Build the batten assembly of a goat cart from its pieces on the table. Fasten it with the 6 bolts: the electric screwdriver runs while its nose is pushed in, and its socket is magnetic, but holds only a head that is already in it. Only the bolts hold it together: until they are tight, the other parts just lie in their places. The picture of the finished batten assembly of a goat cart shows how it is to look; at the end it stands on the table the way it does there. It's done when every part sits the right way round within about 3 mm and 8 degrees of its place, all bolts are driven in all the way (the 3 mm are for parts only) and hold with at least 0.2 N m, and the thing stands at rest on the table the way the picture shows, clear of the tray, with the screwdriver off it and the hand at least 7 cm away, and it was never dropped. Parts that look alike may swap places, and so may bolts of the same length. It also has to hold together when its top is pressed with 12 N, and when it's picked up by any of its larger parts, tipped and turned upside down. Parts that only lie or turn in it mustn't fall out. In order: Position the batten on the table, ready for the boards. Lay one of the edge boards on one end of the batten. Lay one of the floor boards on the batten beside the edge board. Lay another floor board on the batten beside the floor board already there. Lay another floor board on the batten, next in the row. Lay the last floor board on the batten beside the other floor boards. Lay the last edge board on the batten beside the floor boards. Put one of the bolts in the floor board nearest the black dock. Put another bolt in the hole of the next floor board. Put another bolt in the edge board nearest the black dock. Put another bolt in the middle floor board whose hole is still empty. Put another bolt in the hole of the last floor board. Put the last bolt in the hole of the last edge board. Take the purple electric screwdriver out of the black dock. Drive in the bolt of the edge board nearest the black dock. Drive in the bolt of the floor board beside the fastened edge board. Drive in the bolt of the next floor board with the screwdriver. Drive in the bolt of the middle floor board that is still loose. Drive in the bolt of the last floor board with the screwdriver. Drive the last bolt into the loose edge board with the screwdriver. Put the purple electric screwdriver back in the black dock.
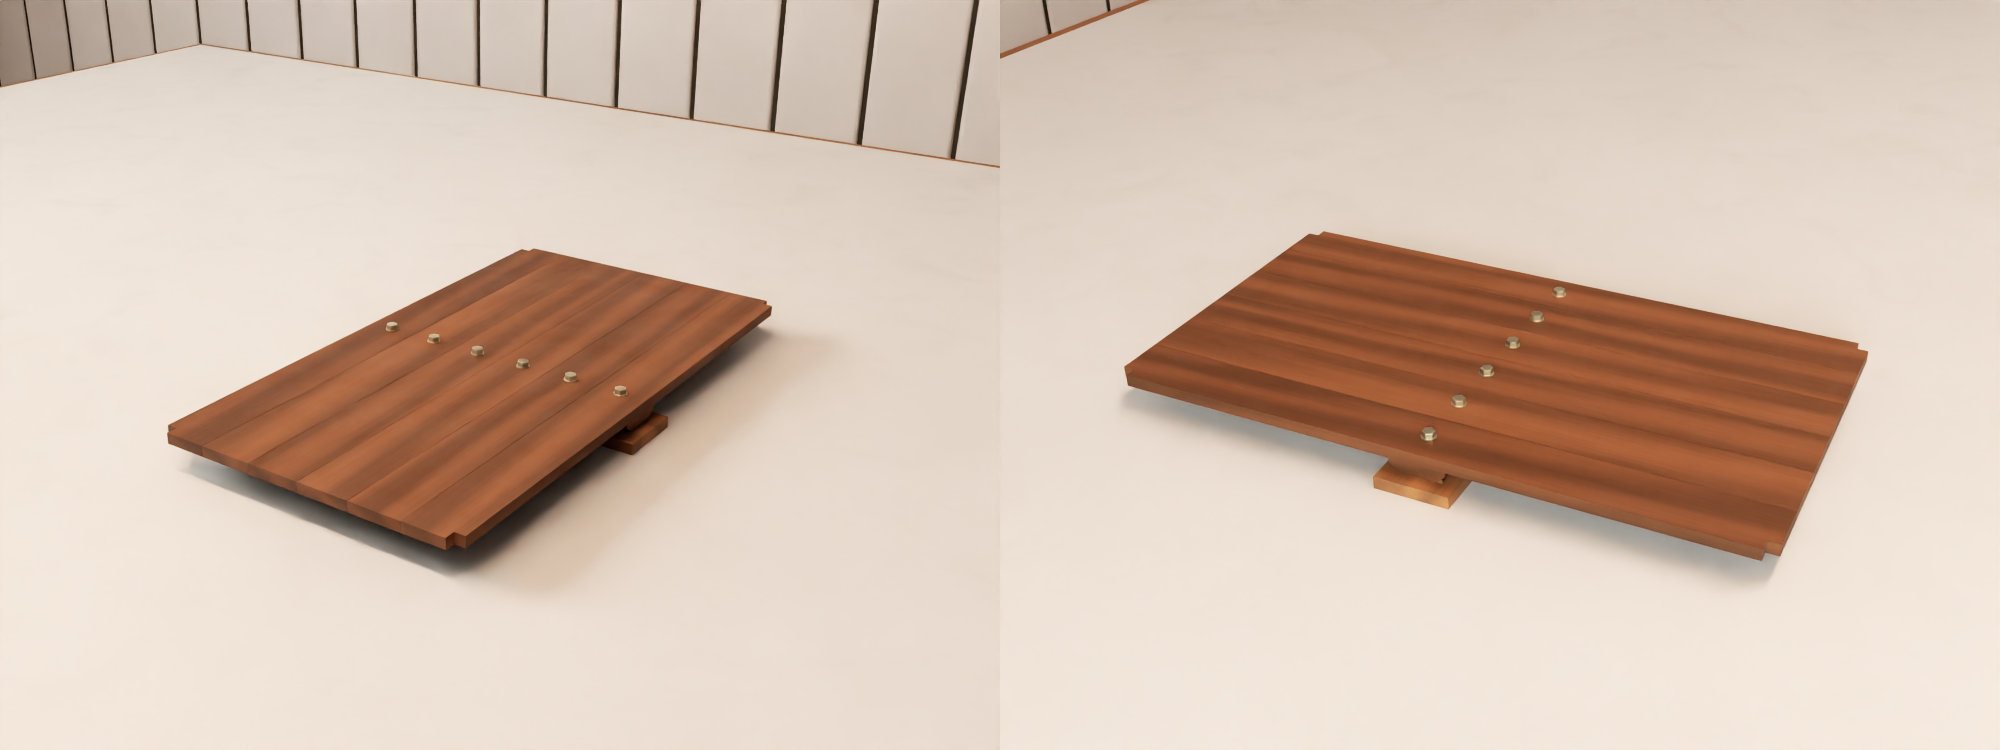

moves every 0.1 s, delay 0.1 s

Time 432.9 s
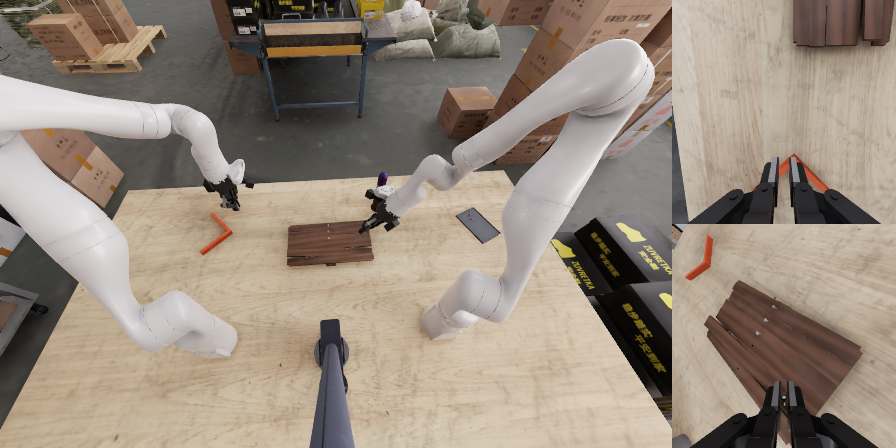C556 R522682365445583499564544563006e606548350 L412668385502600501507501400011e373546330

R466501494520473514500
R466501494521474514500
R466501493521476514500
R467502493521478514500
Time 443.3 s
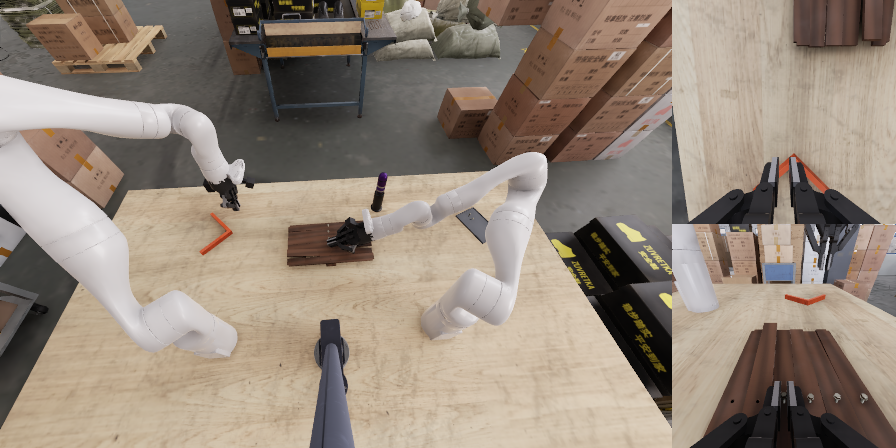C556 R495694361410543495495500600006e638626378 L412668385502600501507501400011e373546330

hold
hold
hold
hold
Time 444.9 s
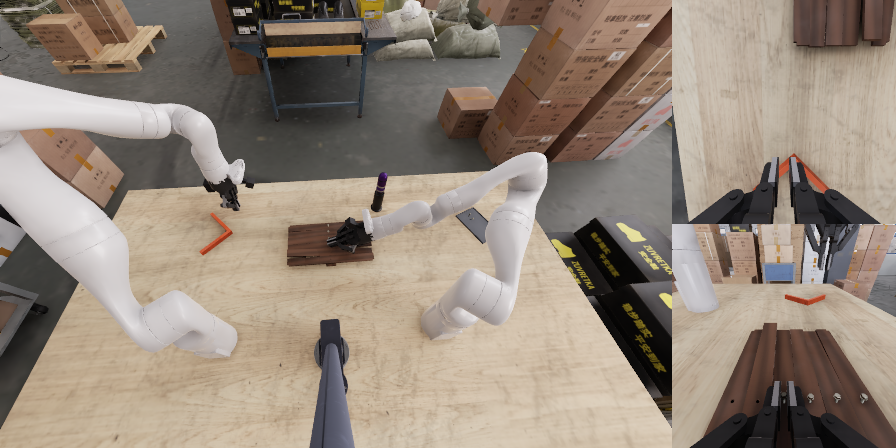C556 R495694361410543495495500600006e638626378 L412668385502600501507501400011e373546330

hold
hold
hold
hold
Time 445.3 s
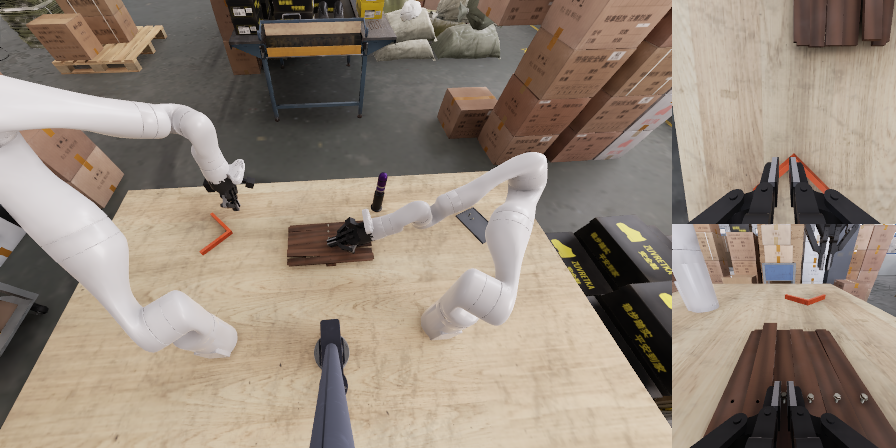C556 R495694361410543495495500600006e638626378 L412668385502600501507501400011e373546330

hold
hold
hold
hold
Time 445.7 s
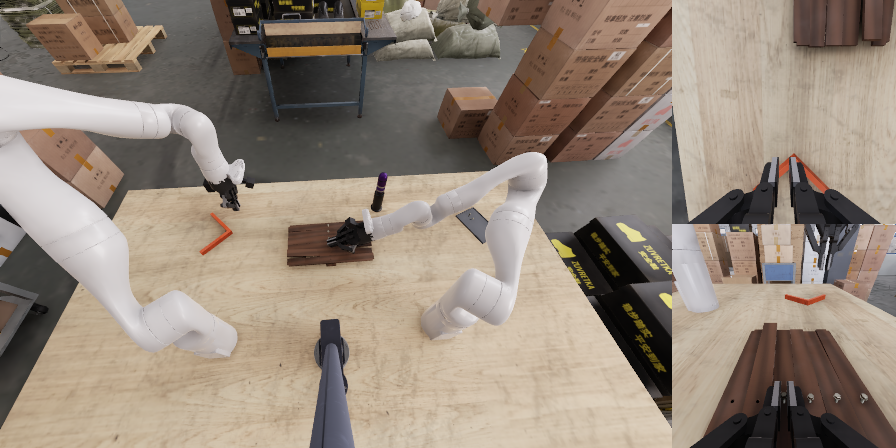C556 R495694361410543495495500600006e638626378 L412668385502600501507501400011e373546330

hold
hold
hold
hold
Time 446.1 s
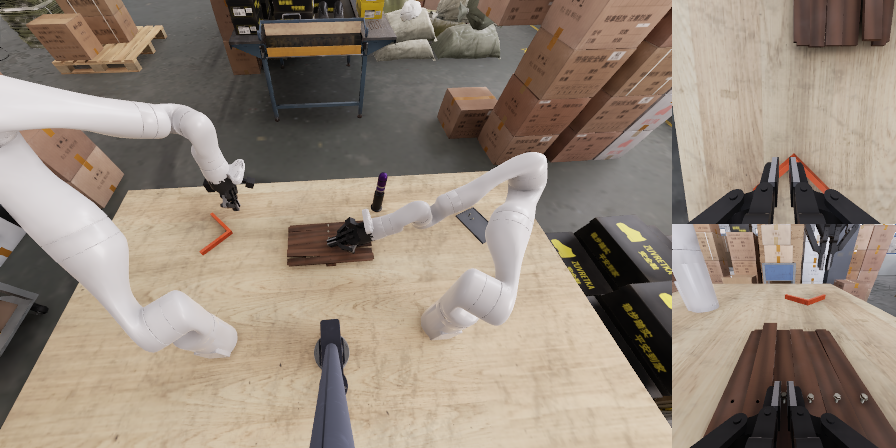C556 R495694361410543495495500600006e638626378 L412668385502600501507501400011e373546330

hold
hold
hold
hold
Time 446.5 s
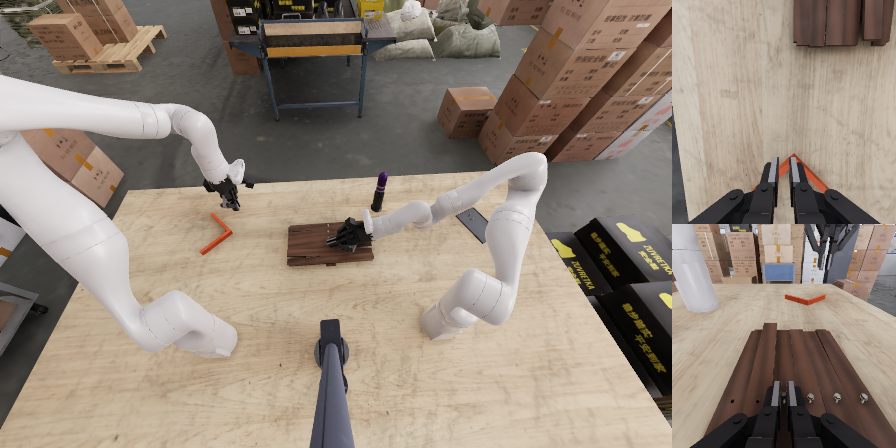C556 R495694361410543495495500600006e638626378 L412668385502600501507501400011e373546330

hold
hold
hold
hold
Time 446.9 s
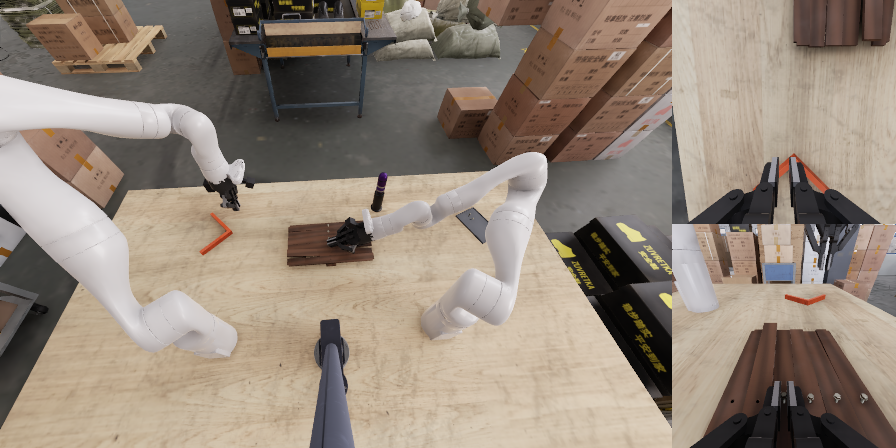C556 R495694361410543495495500600006e638626378 L412668385502600501507501400011e373546330

hold
hold
hold
hold
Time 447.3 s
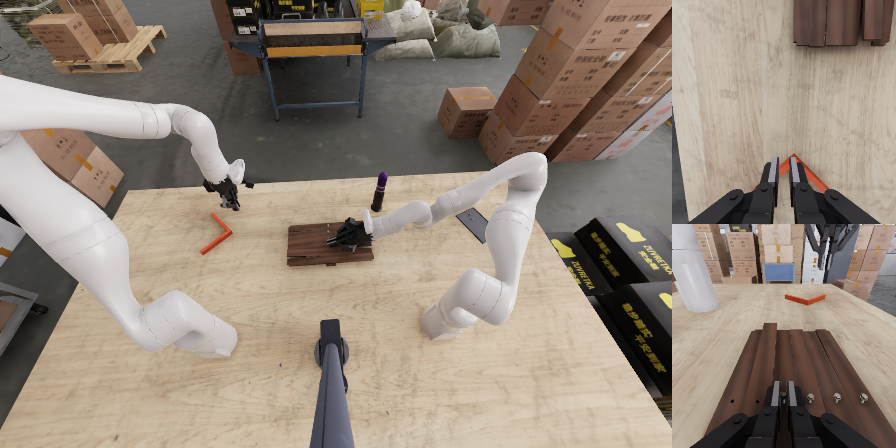C556 R495694361410543495495500600006e638626378 L412668385502600501507501400011e373546330

hold
hold
hold
hold
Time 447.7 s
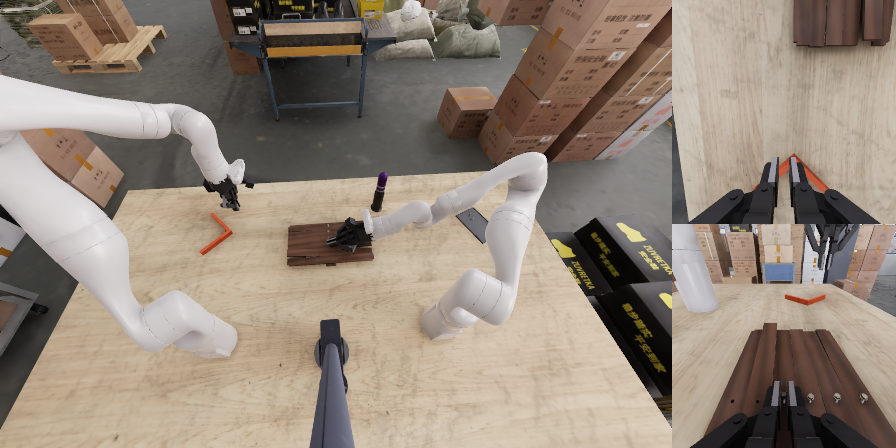C556 R495694361410543495495500600006e638626378 L412668385502600501507501400011e373546330

hold
R500500500500500500515
R500500500500500500506
hold
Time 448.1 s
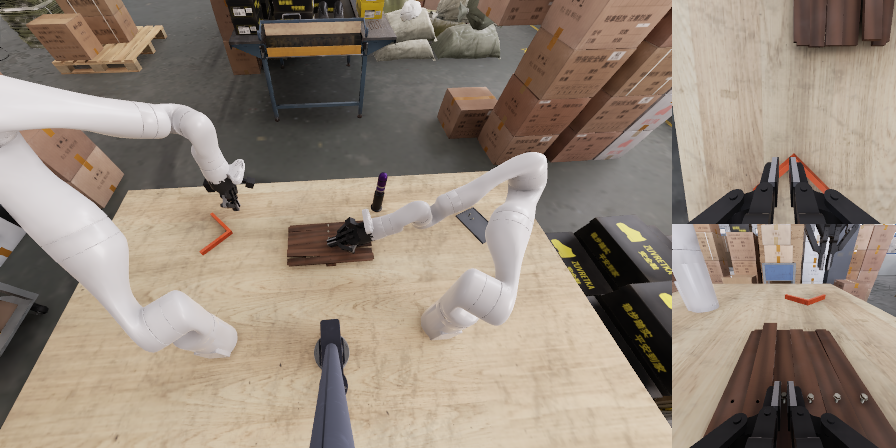C556 R495694361410543495495500600023e638626378 L412668385502600501507501400011e373546330

hold
hold
hold
R500499500
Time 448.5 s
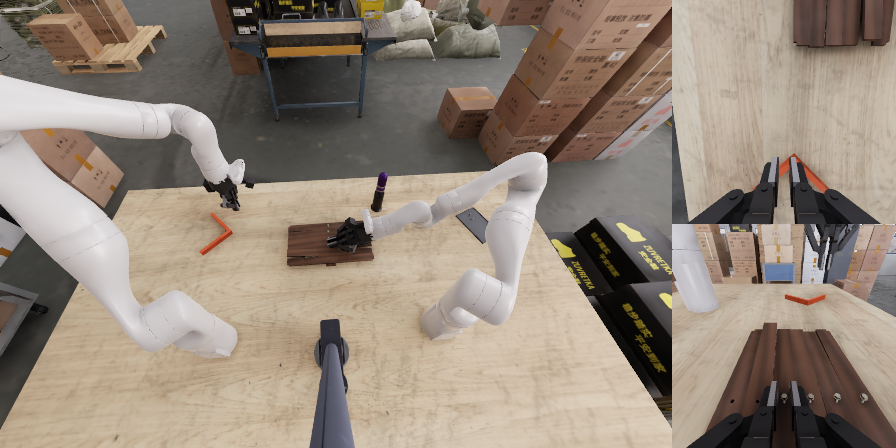C556 R495694361410543495495500600012e638626378 L412668385502600501507501400011e373546330

R502496500
R505491500499500500500
R511486502498501499500
R518483503494503497503
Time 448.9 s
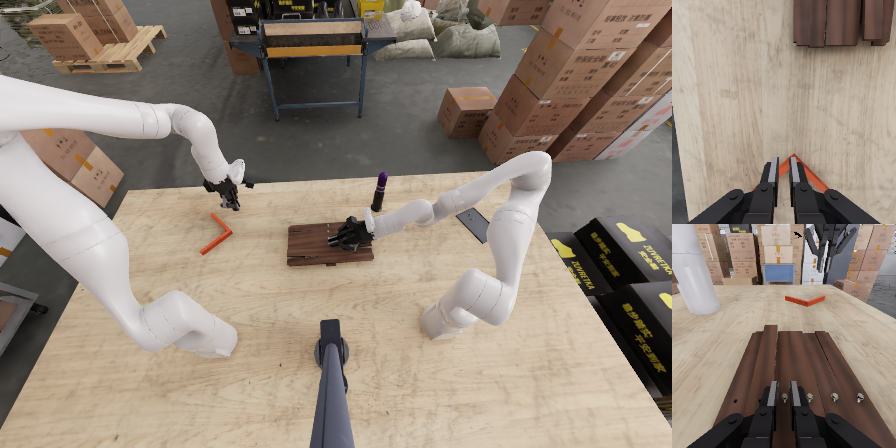C556 R497691361410543495495501600012e639625377 L412668385502600501507501400011e373546330

R529483506489506495503
R538487508483509492496
R547494512477513489500
R552499513474516487500e517448462
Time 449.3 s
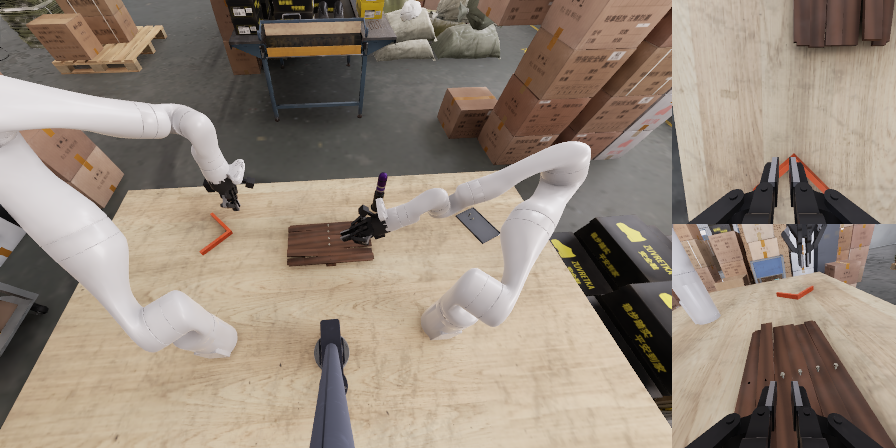C556 R510685364414550495506520598011e647609368 L412668385502600501507501400011e373546330

R555502513473519486500
R556504513473520485500
R557504514474521485500
R555503514475522486500
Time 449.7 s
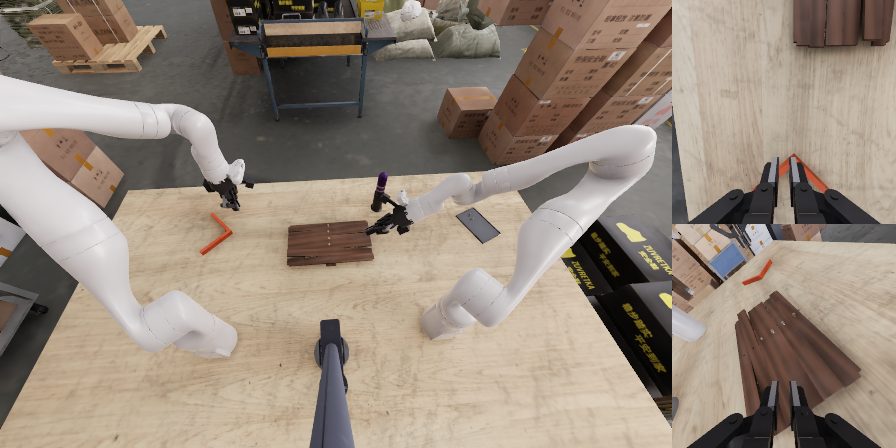C556 R532685368424564495537550578011e651587352 L412668385502600501507501400011e373546330

R557503515476524486500
R557503514477525486500
R557502513478525486500
R556502513479526486500
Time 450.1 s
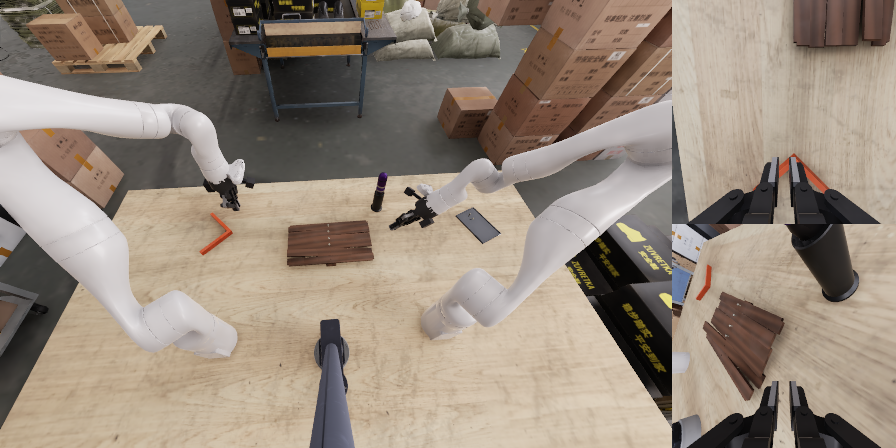C556 R556686373436576496569560540011e645568341 L412668385502600501507501400011e373546330

R556503513481527485500
R556503513482527485500
R556503514483528486500
R556503515484529486500
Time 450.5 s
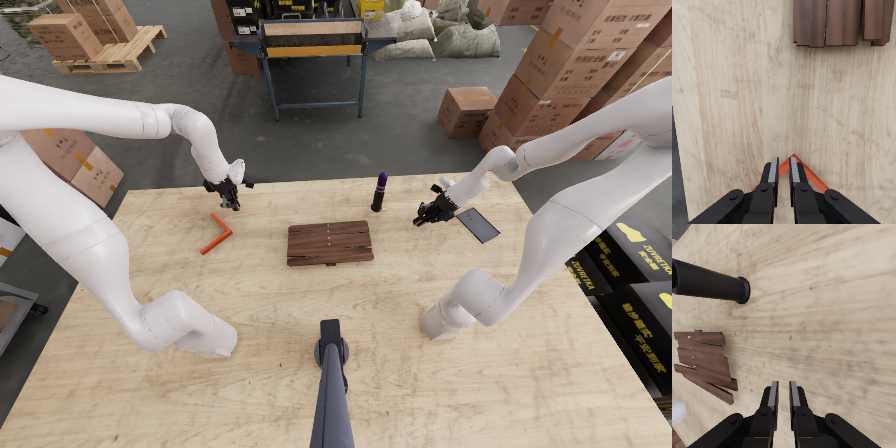C556 R579687378450586496586550493011e633555338 L412668385502600501507501400011e373546330

R555503514486529486500
R555502513487529486500
R555503513489530486500
R554502513490530486500
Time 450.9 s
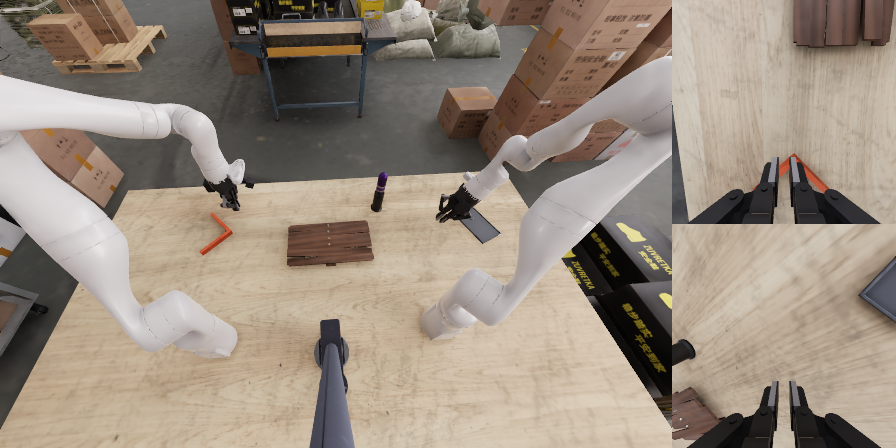C556 R601687383464593496581529448011e623550340 L412668385502600501507501400011e373546330

R553502512491530486500
R552502512492530487500
R552503512494530487500
R551504512495529488500
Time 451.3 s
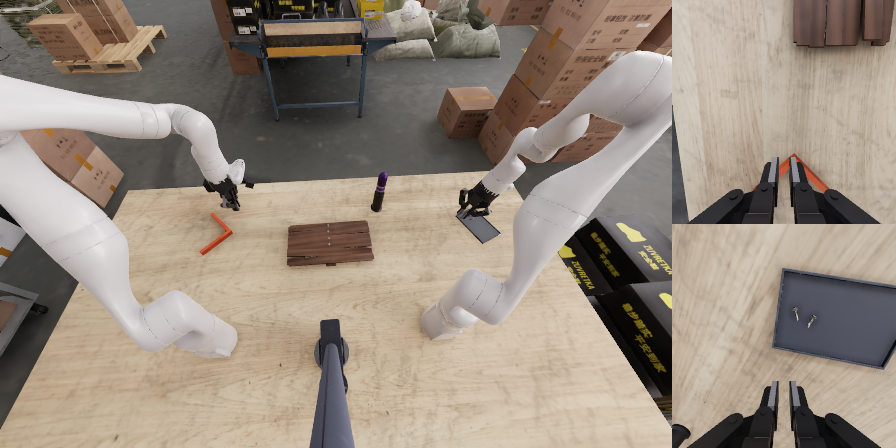C556 R625688389482598497549506413011e616550346 L412668385502600501507501400011e373546330

R542508510497524489500
R532512508498518491500
R518515505499510495500
R510515502500505497500
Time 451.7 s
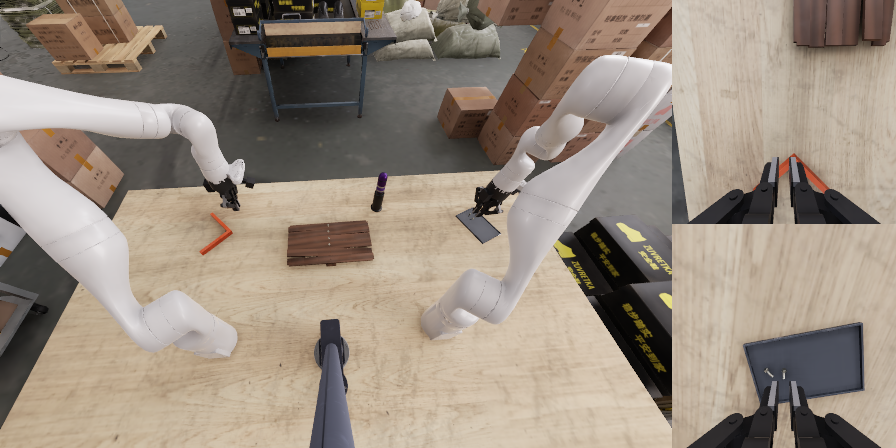C556 R639692392492600497524499403011e615553352 L412668385502600501507501400011e373546330

R503512502
R500509500
hold
hold
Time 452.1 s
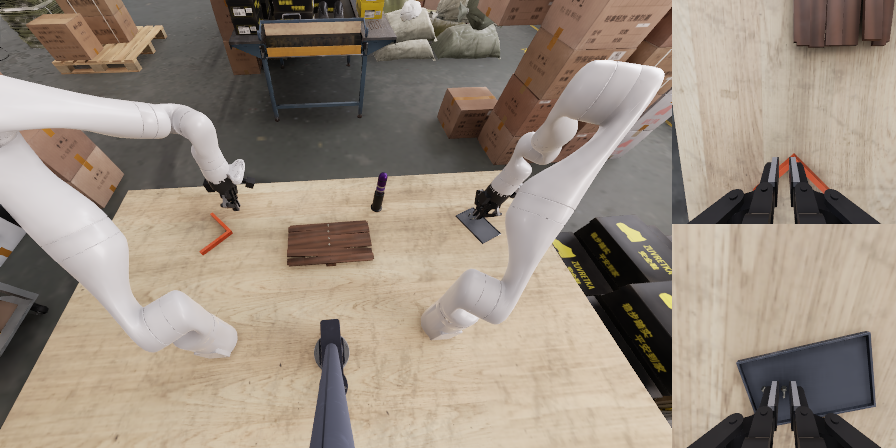C556 R640696392493600497522499402011e615555354 L412668385502600501507501400011e373546330

R500500500
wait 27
R500503500
R501506501499501500500
R500508501
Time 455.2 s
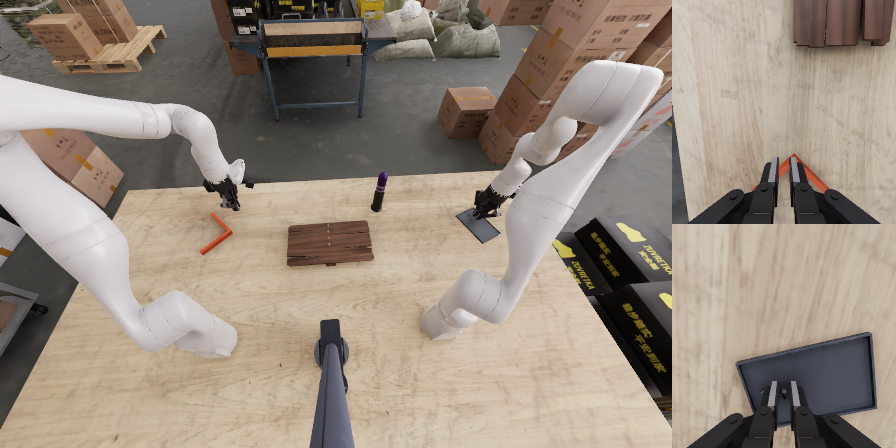C556 R640697392493600497522499402011e616556355 L412668385502600501507501400011e373546330

R500506501
hold
R501501500501500500489
hold
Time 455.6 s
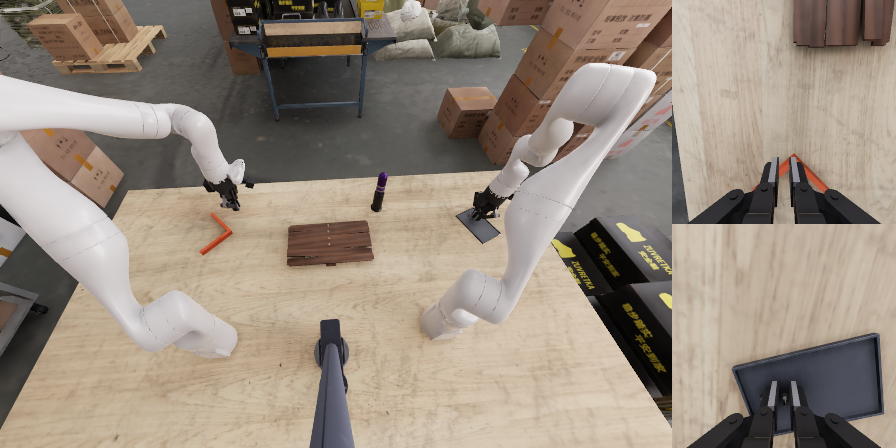C556 R640698392493600497522498402011e616557356 L412668385502600501507501400011e373546330

R501501499500500500500
hold
hold
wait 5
Re496501503
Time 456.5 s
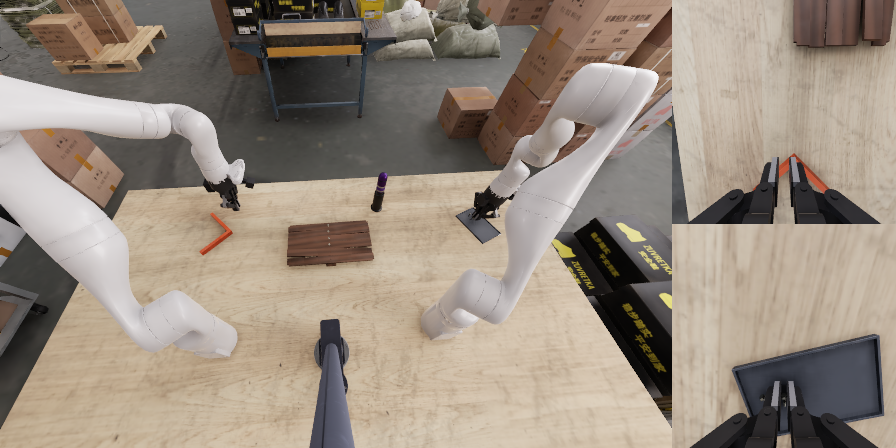C556 R640698392493600497522499402006e616557356 L412668385502600501507501400011e373546330

hold
hold
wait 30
R499500500
R499497500
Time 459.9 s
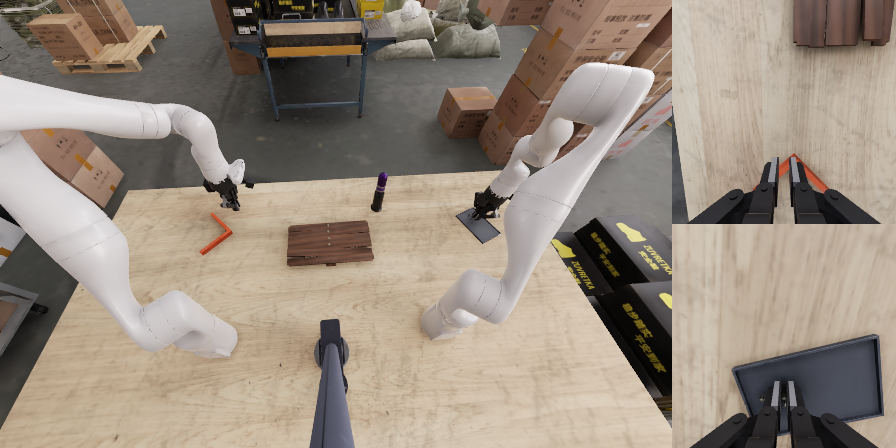C556 R640698392493600497522499402006e615557356 L412668385502600501507501400011e373546330

R498492500500499500500
R497483500500498500500
R490479497500494502500
R480478494500488504500
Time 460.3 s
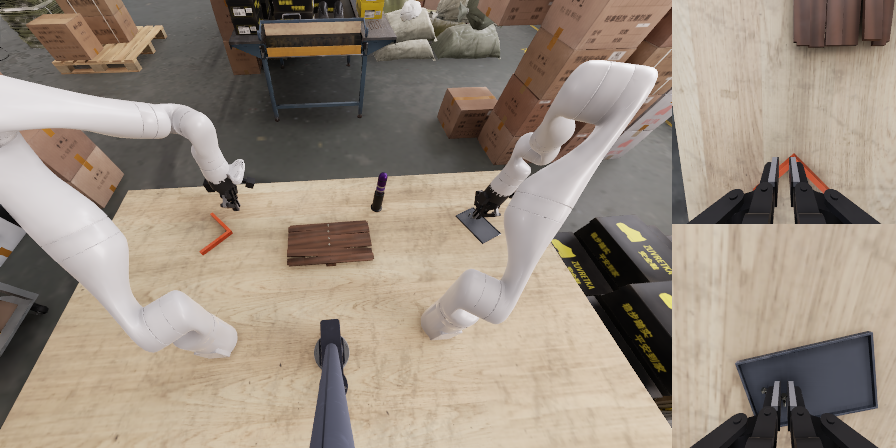C556 R639695392493600497523499403006e614555355 L412668385502600501507501400011e373546330

R468480491501482506500
R457485489503476508500
R451489486504472509500
R447493485504470510500
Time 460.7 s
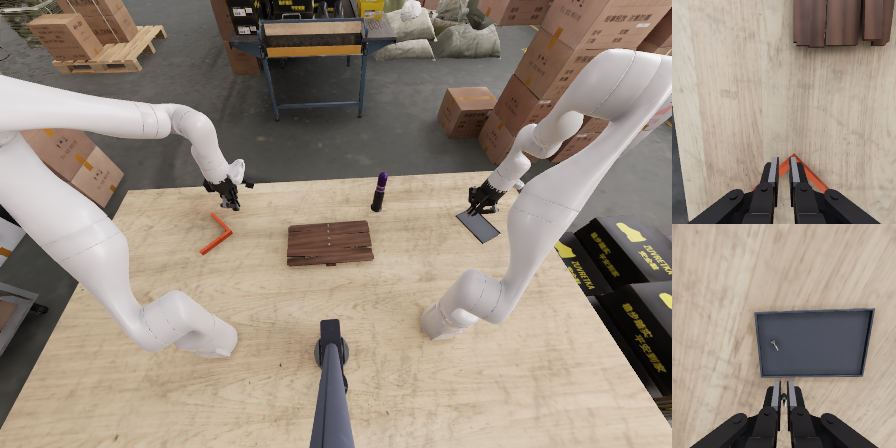C556 R627687389486599497546503411006e612549347 L412668385502600501507501400011e373546330

R446493486506470511500
R445495484507470511500
R446495484508470511500
R445496485509470511500
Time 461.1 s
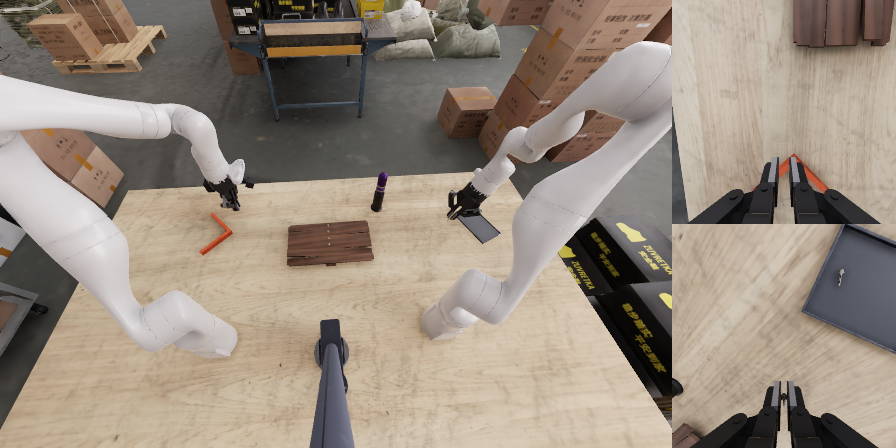C556 R605684383474597496578518440006e612545340 L412668385502600501507501400011e373546330

R446496485510471511500
R445496485511471512500
R445496485512472512500e518505494
R445497485513472512500
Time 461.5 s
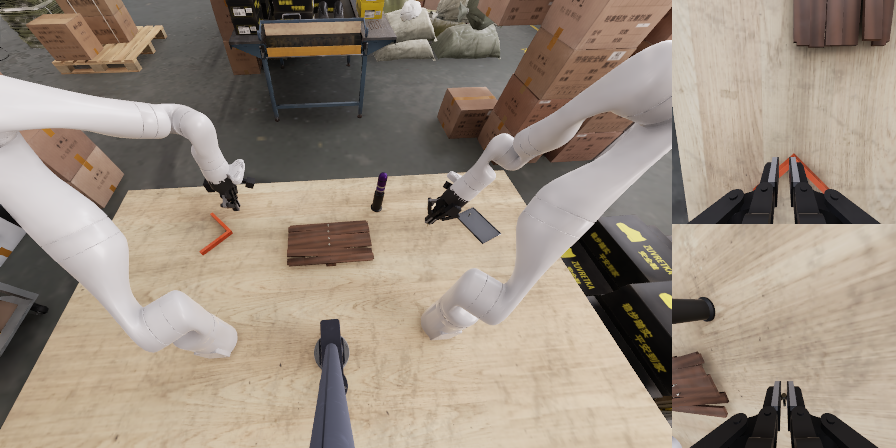C556 R579682376460592495591539487006e617544336 L412668385502600501507501400011e373546330

R445497485514473512500
R445497486514473512500
R445498486516474512500
R445499486517474512500
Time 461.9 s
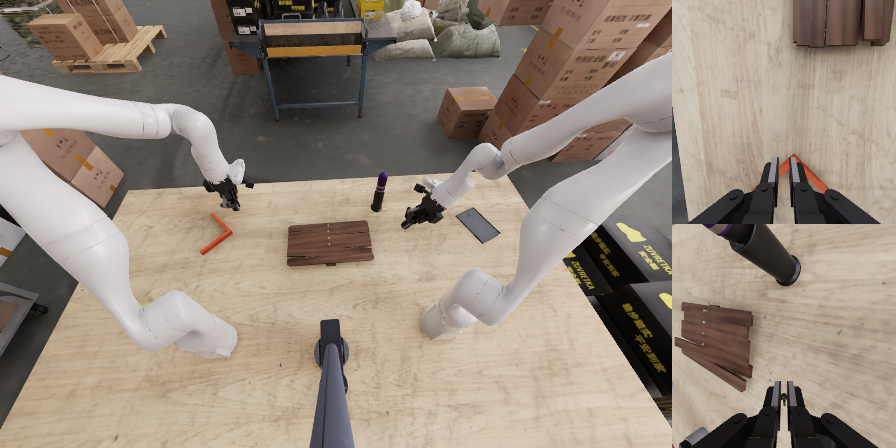C556 R560681371450586495583550526006e622547337 L412668385502600501507501400011e373546330

R445499485518475512500
R446498486518475512500
R445498485519476512500
R445499485520477512500
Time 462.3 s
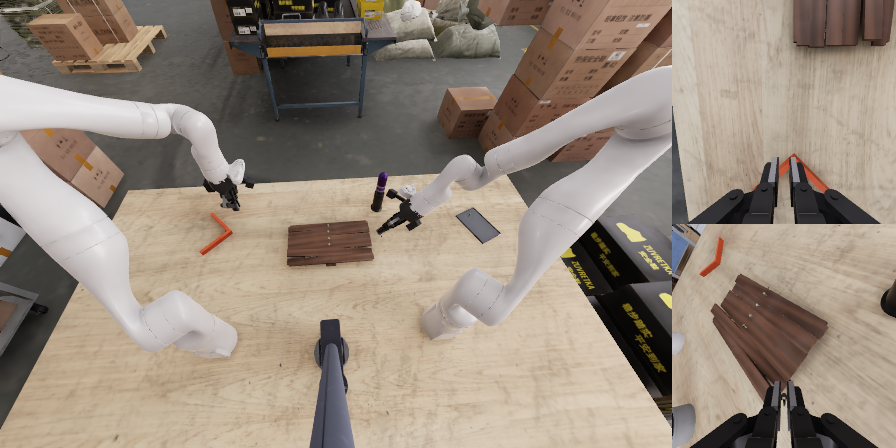C556 R534681364438578494553548570006e630561349 L412668385502600501507501400011e373546330

R445500484521477512500
R445501485522478513500
R447502485521480512500
R451504487520482511500
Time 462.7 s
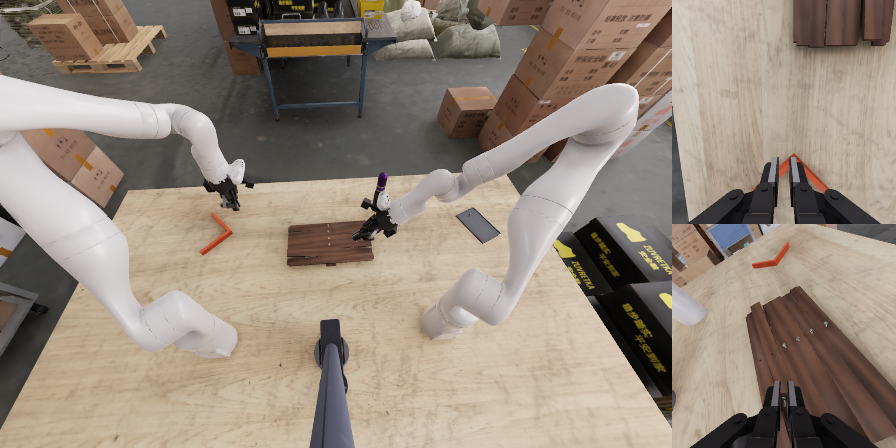C556 R512681358427568494519529594006e628577367 L412668385502600501507501400011e373546330

R459507489517485509500
R470512492513490507500
R481515495508494505500
R491516497
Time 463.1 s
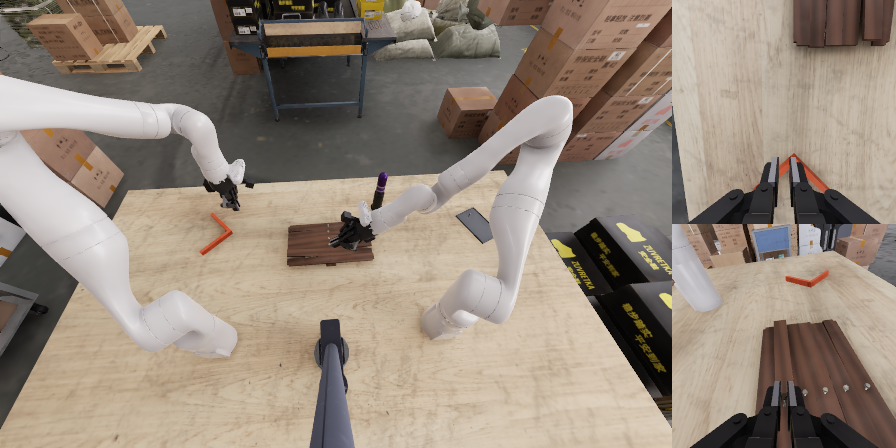C556 R497684355422562494499509600006e620586377 L412668385502600501507501400011e373546330

R497514500
R499510500
R500506501
hold
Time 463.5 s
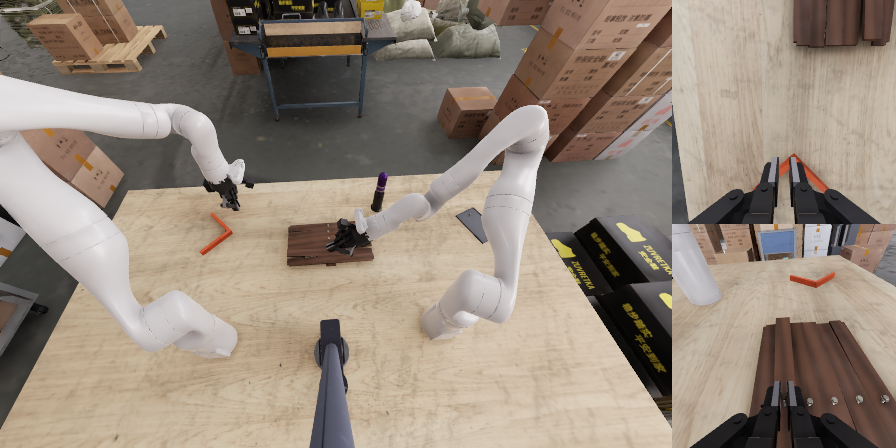C556 R495689354420560494497506600006e617594382 L412668385502600501507501400011e373546330

hold
hold
R500500500501500500500
hold
hold
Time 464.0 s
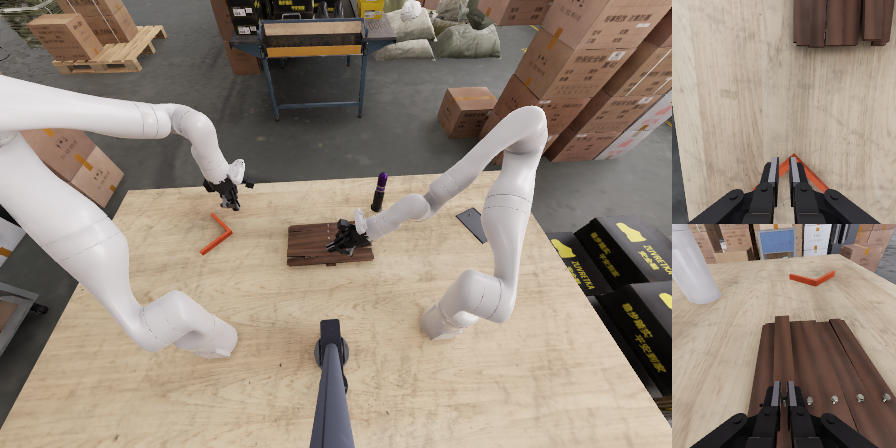C556 R495690354420560494497506600006e617595382 L412668385502600501507501400011e373546330

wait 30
R500501500
R500503500
R499505500
R499504500
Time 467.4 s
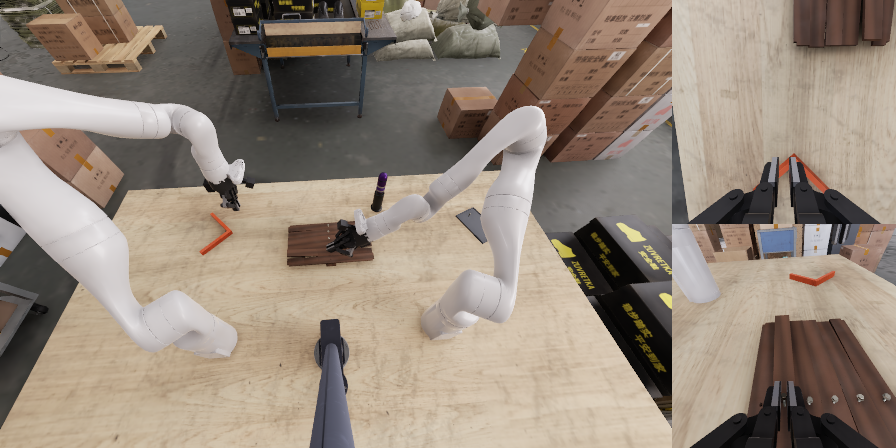C556 R495691354420560494497505600006e617595383 L412668385502600501507501400011e373546330

R499503500500500502500
R500502500499500504500
R501502500499500508500
R503502500499500511500
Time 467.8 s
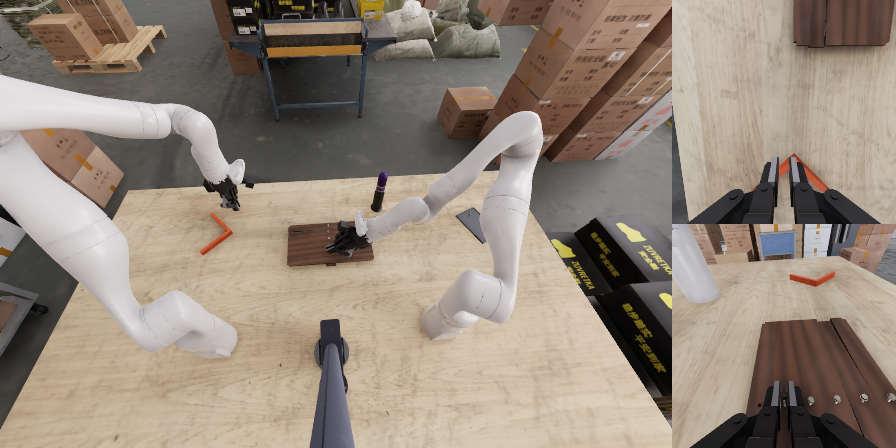C556 R495692354418557494497506600006e622605383 L412668385502600501507501400011e373546330

R504503500499500513500
R503503500499500510500
hold
hold
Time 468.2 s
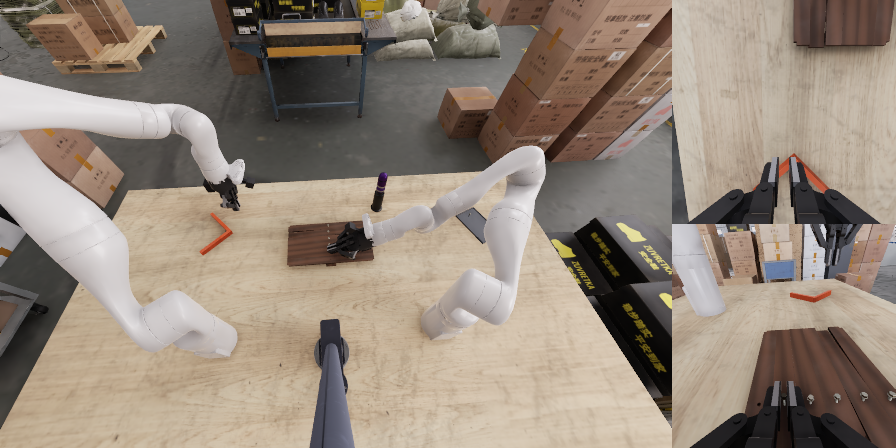C556 R496693354410544494496506600006e636625379 L412668385502600501507501400011e373546330

R500500500
hold
Re498496501
hold
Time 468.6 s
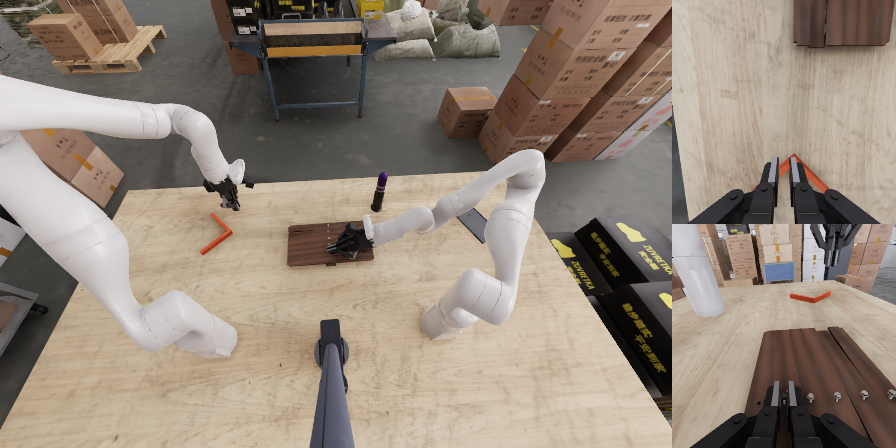C556 R496693354410544494496506600006e636625379 L412668385502600501507501400011e373546330

hold
hold
hold
hold
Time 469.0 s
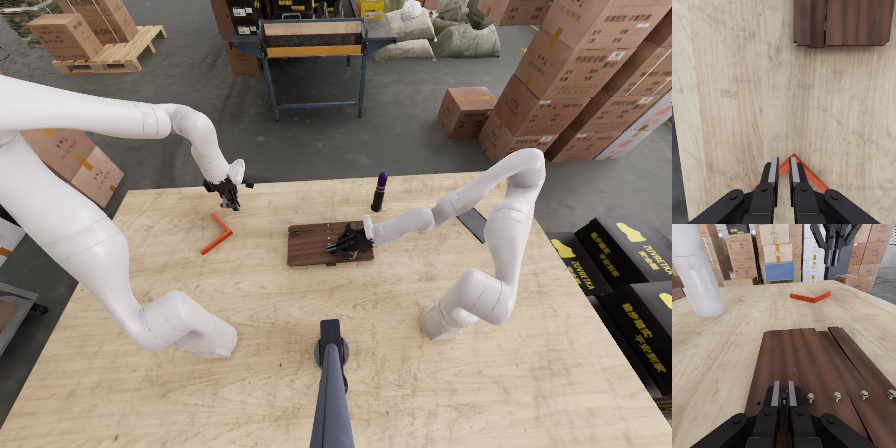C556 R496693354410544494496506600006e635624380 L412668385502600501507501400011e373546330

hold
hold
hold
hold
hold
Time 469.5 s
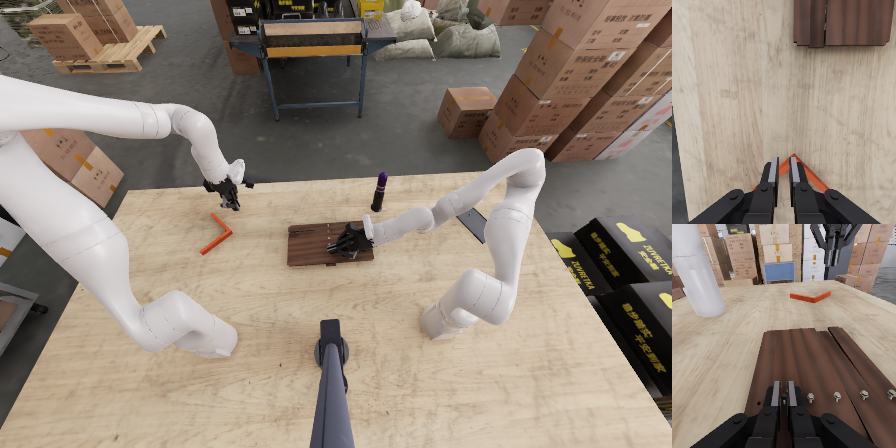C556 R496693354410544494496506600006e635624380 L412668385502600501507501400011e373546330

hold
hold
hold
hold
hold
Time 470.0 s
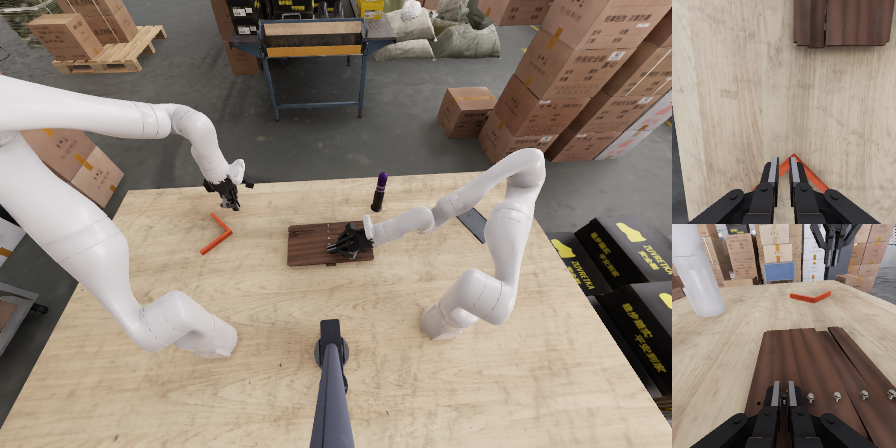C556 R496693354410544494496506600006e635624380 L412668385502600501507501400011e373546330

hold
hold
hold
hold
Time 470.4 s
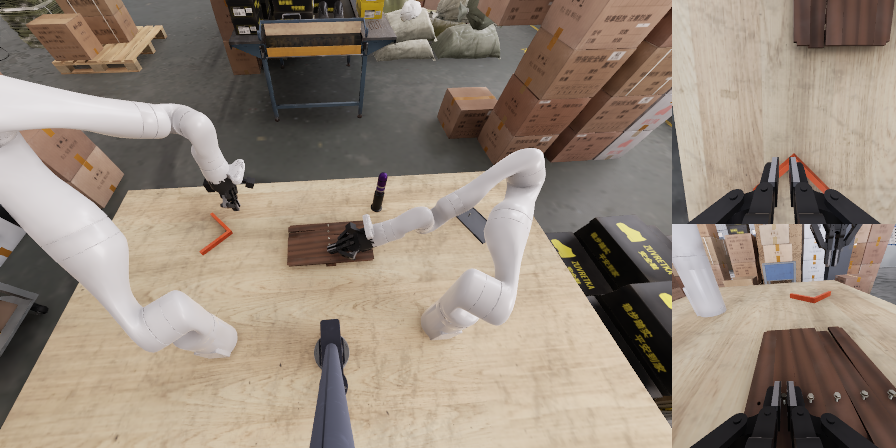C556 R496693354410544494496506600006e635624380 L412668385502600501507501400011e373546330

hold
hold
hold
hold
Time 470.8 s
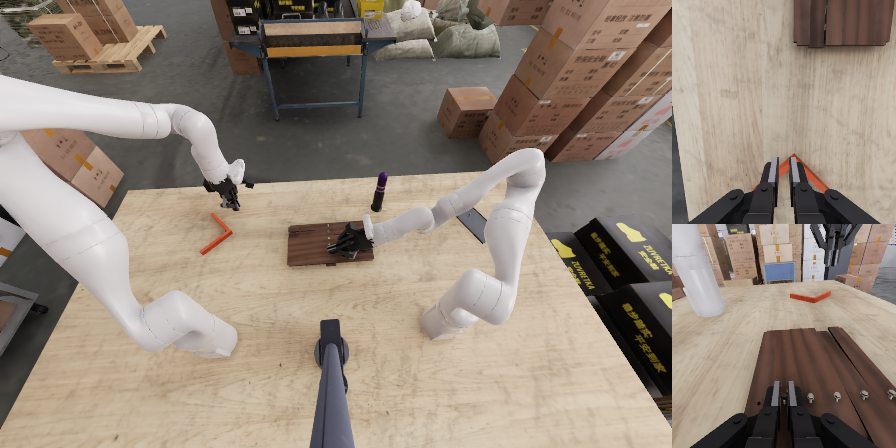C556 R496693354410544494496506600006e635624380 L412668385502600501507501400011e373546330

hold
hold
hold
hold
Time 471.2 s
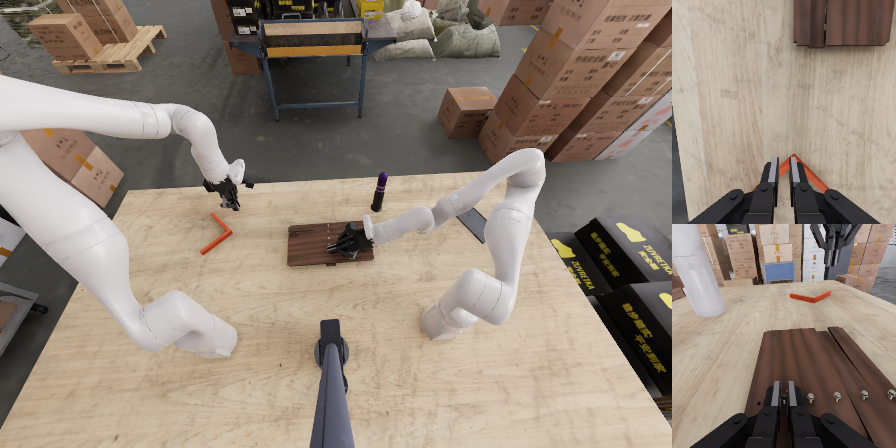C556 R496693354410544494496506600006e635624380 L412668385502600501507501400011e373546330

hold
hold
hold
R500500500500500500515
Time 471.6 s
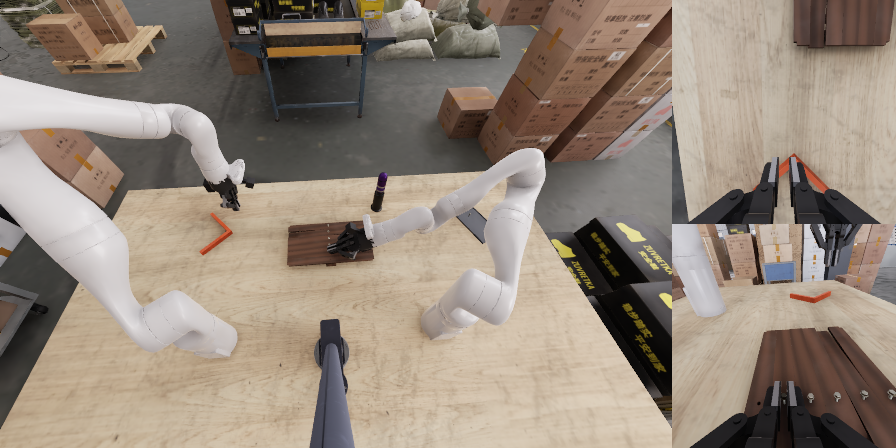C556 R496693354410544494496506600006e635624380 L412668385502600501507501400011e373546330

R500500500500500500506
hold
hold
hold
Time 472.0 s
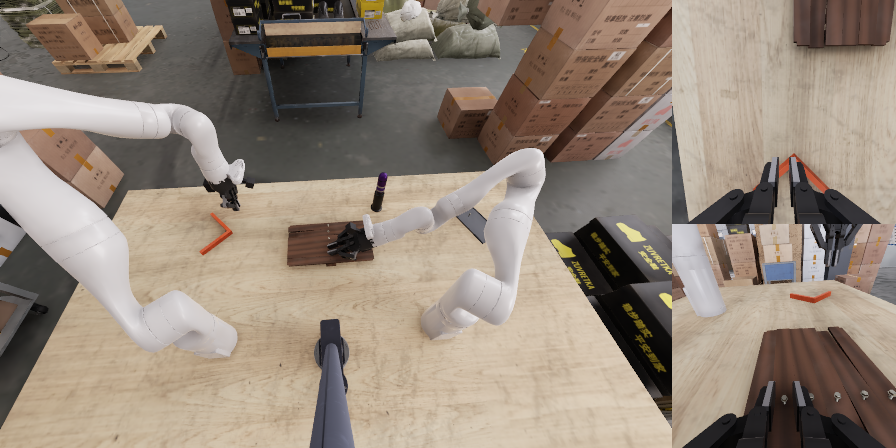C556 R496693354410544494496506600012e635624380 L412668385502600501507501400011e373546330

R502498500
R503495501
R507490502499500500500
R511485502498501499497
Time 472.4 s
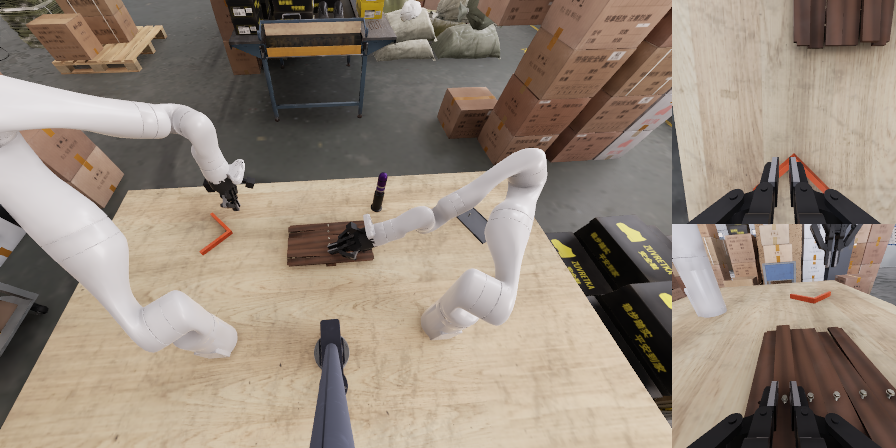C556 R496692354410544493496506600012e637622378 L412668385502600501507501400011e373546330

R521483505494503496500
R529483507490505494500
R539489513486509491500
R546496514482511488500
